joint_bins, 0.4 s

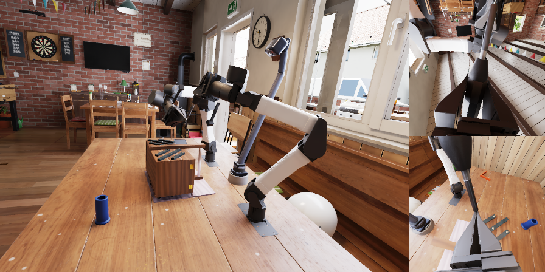R joints 28 11 77 71 30 98, 298 20 325, -25 85 -46, 88 40 25, 1. L joints 37 -38 112 5 59 -10, 252 50 436, 35 -92 16, 89 38 26, 34. Camera 474 923 483, -28 -93 -24, -96 27 7

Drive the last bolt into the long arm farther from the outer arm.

128 128 128 128 131 128 49 127 128 128 128 128 128 77
